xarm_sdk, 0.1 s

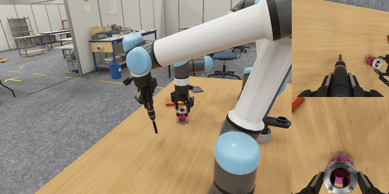R 381 -20 82, 1 -4 -100, -97 26 -2, 68. L 439 247 231, 0 -27 -96, 0 -96 27, 31. Camera 34 938 586, 48 -79 -38, -87 -49 -8
right.set_servo_cartesian([381.4, -19.7, 82.1, -179.0, -1.9, -105.1])
right.set_gripper_position(673)
left.set_servo_cartesian([438.9, 247.2, 230.7, 164.4, 0.1, -0.2])
left.set_gripper_position(313)

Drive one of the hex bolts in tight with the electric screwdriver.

right.set_servo_cartesian([382.7, -18.6, 81.1, -178.5, -3.9, -105.1])
right.set_gripper_position(625)
left.set_servo_cartesian([438.9, 247.3, 231.5, 164.4, 0.1, -0.2])
left.set_gripper_position(10)
